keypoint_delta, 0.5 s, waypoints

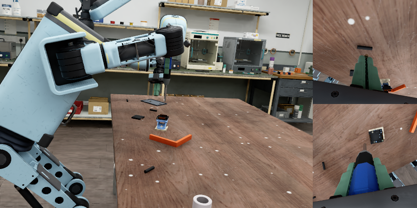R 62 154 1323, 0 100 -1, -18 -1 -98, 33. L 23 330 1633, -8 88 -47, 90 -14 -41, 2. Base. Camera 422, 2 23 97, 100 -7 0

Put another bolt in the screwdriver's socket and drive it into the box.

R502506504495499470506499532 L517506459480459450505473456 B500500500
